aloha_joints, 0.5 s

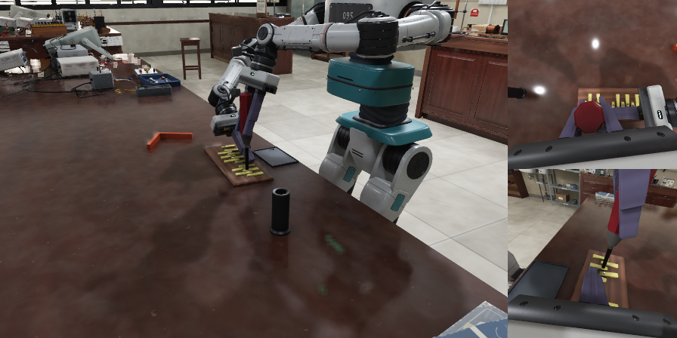R joints 64 27 -91 69 -48 44 -83, 502 38 34, -5 82 -57, 100 6 0, 0. L joints 88 23 -93 96 -111 83 -101, 537 75 144, 34 3 -94, 9 -100 0, 33. Torso joints 351. Base. Camera 973 1037 489, -40 -82 -40, -90 44 0
[1.539, 0.410, -1.620, 1.674, -1.945, 1.445, -1.756, 0.26, 1.119, 0.463, -1.595, 1.211, -0.840, 0.770, -1.444, 0.00, 0.351, 0.000, 0.000, 0.000]

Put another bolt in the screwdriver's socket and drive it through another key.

[1.535, 0.411, -1.623, 1.677, -1.948, 1.441, -1.752, 0.00, 1.119, 0.461, -1.598, 1.207, -0.842, 0.771, -1.444, 0.00, 0.351, 0.000, 0.000, 0.000]
